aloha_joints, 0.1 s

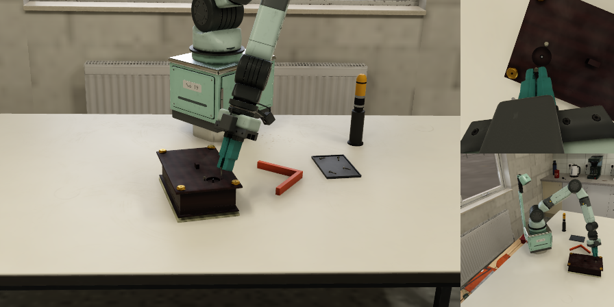R joints 11 52 -32 112 28 10 34, 361 -378 110, 0 -40 -92, -100 0 0, 6. Camera 1315 -1418 710, -62 69 -38, 74 68 2
[0.191, 0.911, -0.557, 1.952, 0.482, 0.170, 0.591, 0.07]

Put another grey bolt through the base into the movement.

[0.200, 0.919, -0.545, 1.951, 0.484, 0.157, 0.588, 0.00]
